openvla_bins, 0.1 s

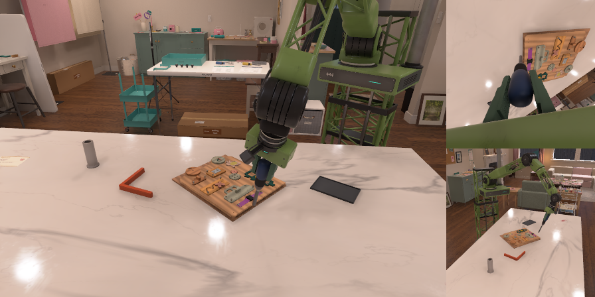R 104 69 769, -7 67 74, -82 -45 34, 34. Base. Camera 593, 0 -89 -45

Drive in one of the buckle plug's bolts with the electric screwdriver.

122 133 129 137 127 134 64 128 128 128
